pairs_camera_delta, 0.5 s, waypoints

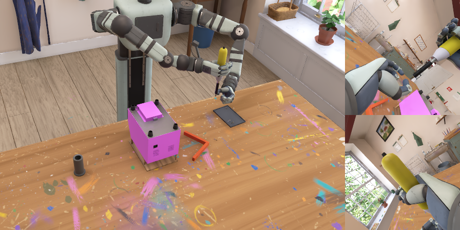R 241 -210 1599, 94 -21 28, 35 60 -72, 0, tips 12 46 97, 18 38 103, 4 33 101, -10 35 101. L 202 -84 1694, -78 15 -61, -58 -55 60, 6, tips 15 -26 90, 15 -53 92, 6 -37 62, -8 -33 55. Base. Camera 1218, 7 -77 -63

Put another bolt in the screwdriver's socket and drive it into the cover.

R: position x=-22 y=+4 z=-6 rotation rx=-0.4 ry=-0.4 rz=+0.5 grip=+1 thumb thumb_x=+5 thumb_y=+18 thumb_z=-11 index index_x=-2 index_y=-16 index_z=-9 middle middle_x=+1 middle_y=-1 middle_z=-1 ring ring_x=+0 ring_y=-1 ring_z=-1 | L: position x=+0 y=+0 z=+0 grip=-1 thumb thumb_x=+0 thumb_y=+0 thumb_z=+0 index index_x=+0 index_y=+0 index_z=+0 middle middle_x=+0 middle_y=+0 middle_z=+0 ring ring_x=+0 ring_y=+0 ring_z=-1 | base forward=+0 left=+0 turn_left=+0.0
